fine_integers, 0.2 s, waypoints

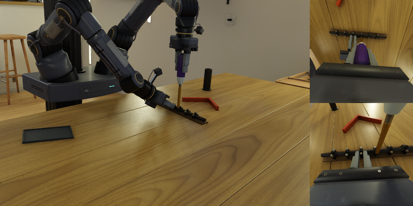R 515 98 24, 14 84 -53, 99 -16 0, 11. L 561 95 185, -1 -1 -100, 99 -16 -1, 31. Base. Camera 1265 -798 397, -65 70 -30, 72 69 5
51464,9775,2395,-17530,-14919,-9795,1091,56079,9549,18514,-23941,-20309,160,3143,0,0,0

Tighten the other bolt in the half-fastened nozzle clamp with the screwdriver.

51436,9852,2152,-17572,-14954,-9740,804,56060,9590,18042,-23973,-20327,162,0,6,5,1
